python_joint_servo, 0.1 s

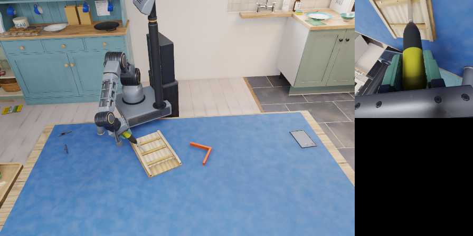R joints -59 40 83 19 86 -32, 241 414 189, -49 -23 -84, 87 -14 -47, 32. Torso joints 475. Base. Camera 454 1474 1085, -35 -71 -61, -89 46 -3
arm.servo_j([-1.028, 0.693, 1.444, 0.325, 1.499, -0.563])
arm.gripper.move(0.032)
torso.move(0.475)
base.move(0.000, 0.000, 0.000)

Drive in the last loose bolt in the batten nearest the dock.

arm.servo_j([-1.029, 0.696, 1.439, 0.320, 1.509, -0.561])
arm.gripper.move(0.000)
